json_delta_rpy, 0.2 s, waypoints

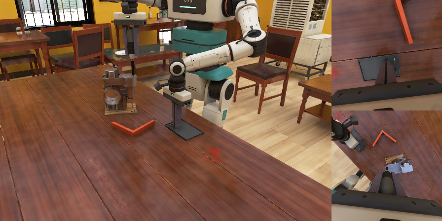R 481 -45 285, 1 1 -100, 50 -86 0, 30. L 475 217 15, -3 0 -100, -20 -98 0, 3. Base. Camera 1214 818 553, -67 -60 -44, -67 74 1

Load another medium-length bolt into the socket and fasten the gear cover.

{"right": {"position": {"x": 0.2, "y": -0.3, "z": -3.6}, "rotation": {"roll": -0.1, "pitch": 0.1, "yaw": 0.0}, "grip": 0.00}, "left": {"position": {"x": -0.1, "y": 0.0, "z": -0.5}, "rotation": {"roll": 0.0, "pitch": 0.1, "yaw": 0.0}, "grip": 0.00}, "base": {"forward": 0.0, "left": -0.1, "turn_left": 0.0}}
